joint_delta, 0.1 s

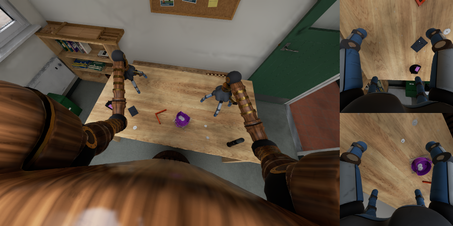R joints 58 36 -78 103 37 -107 -60, 624 -266 330, 0 0 -100, 0 100 0, 195, tips 0 -110 179, 109 0 179, 0 109 179, -109 0 179. L joints 37 25 -23 94 13 -108 27, 693 438 350, 15 -2 -99, -79 -60 -11, 195, tips 0 110 179, 110 0 179, 0 -110 179, -110 0 179. Torso joints 661. Base. Camera 98 11 1123, 42 8 -90, 18 -98 0

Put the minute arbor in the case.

R499500500500500499500500 L557517453489525512412500 B500500500
